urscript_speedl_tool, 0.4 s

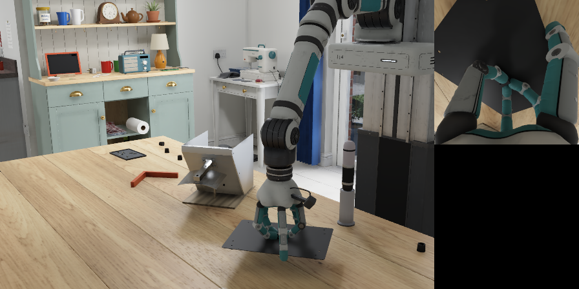R 134 516 1130, 0 100 0, -95 0 31, 6, tips 0 -10 132, 94 -30 143, 7 9 133, -7 10 133, -97 -31 141. Base. Camera 571, -1 24 97, 100 2 0

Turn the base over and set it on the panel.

speedl(in_tool([-0.077, 0.047, -0.134, 0.00, 0.00, -0.17]), a=5)
rq_move(255)
set_thumb([0.000, 0.000, 0.000])
set_index([0.000, 0.000, 0.000])
set_middle([0.000, 0.000, 0.000])
set_ring([0.000, 0.000, 0.000])
set_little([0.000, 0.000, 0.000])
set_base([0.000, 0.000, 0.000])
